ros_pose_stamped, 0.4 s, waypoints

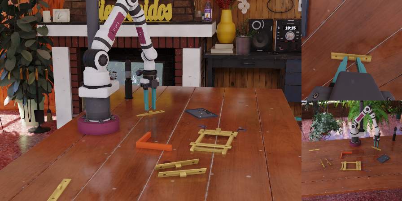R 161 269 33, 0 0 -100, -70 -71 0, 28. Camera 556 -1611 514, -20 95 -23, 98 20 -1
pose: {position: {x: 0.1612, y: 0.2687, z: 0.0326}, orientation: {x: 0.925, y: -0.380, z: 0.002, w: 0.001}}
gripper: {position: 0.0276}

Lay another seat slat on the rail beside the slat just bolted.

pose: {position: {x: 0.1615, y: 0.2694, z: 0.0179}, orientation: {x: 0.925, y: -0.380, z: 0.002, w: 0.001}}
